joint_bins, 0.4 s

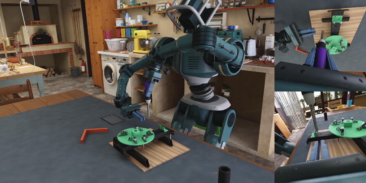R joints 37 58 -74 102 -28 43 -112, 360 -96 99, 0 97 -23, 100 1 4, 7. L joints 111 11 -102 118 -97 72 -91, 362 -46 249, 33 -13 -93, 35 94 0, 29. Torso joints 400. Base. Camera 1094 800 584, -60 -75 -28, -77 63 -5

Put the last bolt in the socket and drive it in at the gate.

153 168 121 146 85 139 117 20 134 168 127 173 126 130 132 0 128 128 128 128
